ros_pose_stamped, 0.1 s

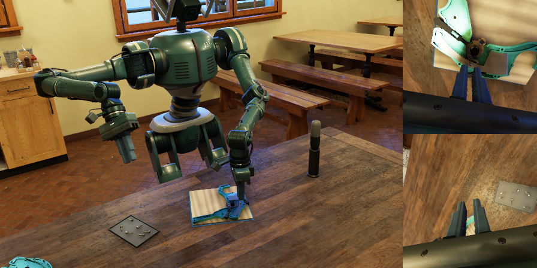R 447 -410 279, 57 0 -82, -62 -65 -44, 13. L 511 -69 53, 0 0 -100, -91 41 0, 9. Base. Camera 1380 -658 740, -81 43 -39, 49 87 -7
right_pose: {position: {x: 0.4472, y: -0.4101, z: 0.2792}, orientation: {x: -0.867, y: 0.400, z: -0.270, w: 0.127}}
right_gripper: {position: 0.0128}
left_pose: {position: {x: 0.5108, y: -0.0691, z: 0.0531}, orientation: {x: 0.541, y: -0.841, z: -0.002, w: 0.000}}
left_gripper: {position: 0.0091}
base: {forward: 0.0000, left: 0.0000, turn_left: 0.000}

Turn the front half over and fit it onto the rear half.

right_pose: {position: {x: 0.4472, y: -0.4101, z: 0.2791}, orientation: {x: -0.867, y: 0.400, z: -0.270, w: 0.127}}
left_pose: {position: {x: 0.5109, y: -0.0689, z: 0.0697}, orientation: {x: 0.542, y: -0.841, z: -0.003, w: 0.001}}
left_gripper: {position: 0.0096}
base: {forward: -0.0001, left: 0.0000, turn_left: 0.000}
